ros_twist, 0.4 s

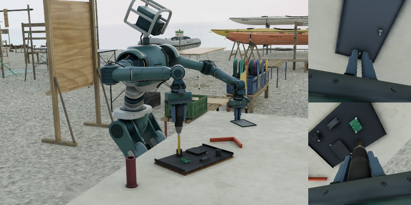R 406 -436 956, 0 0 -100, -71 -71 0, 36. L 471 339 782, -3 5 -100, -67 -74 -1, 10. Base. Camera 1062 -1982 1379, -44 88 -20, 90 44 -3

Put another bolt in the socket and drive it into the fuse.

right_twist: {linear: {x: 0.000, y: 0.000, z: 0.000}, angular: {x: 0.00, y: 0.00, z: 0.00}}
right_gripper: {position: 0.000}
left_twist: {linear: {x: 0.000, y: -0.001, z: -0.011}, angular: {x: 0.00, y: 0.00, z: 0.00}}
left_gripper: {position: 0.010}
cmd_vel: {linear: {x: 0.000, y: 0.000}, angular: {z: 0.000}}
